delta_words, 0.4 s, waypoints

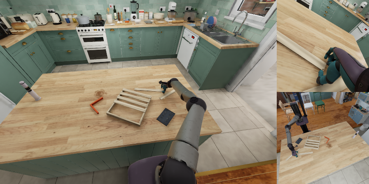R 245 783 801, -17 99 -1, -2 1 100, 29, tips 16 16 107, 16 77 108, 7 44 74, -10 40 66, -21 39 60. Base. Camera 790, 0 71 70, 100 0 0

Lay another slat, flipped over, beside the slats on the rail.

R left 20 up 53 away 1 cw 1 tipright 1 close 9t500505499i501496498m500500499r500500499l500500498
